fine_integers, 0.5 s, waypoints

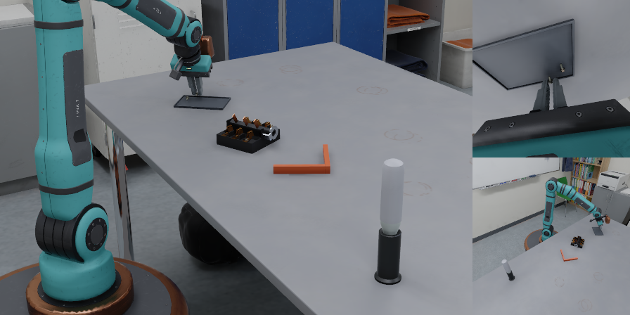R 698 42 28, 40 11 -91, -26 97 0, 8. Base. Camera -1161 -1178 764, 79 47 -40, 49 -87 -3
69848,4205,2772,-3559,26921,808,839,0,0,0

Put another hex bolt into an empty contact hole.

69591,-920,3320,-11505,24879,2637,619,0,0,1
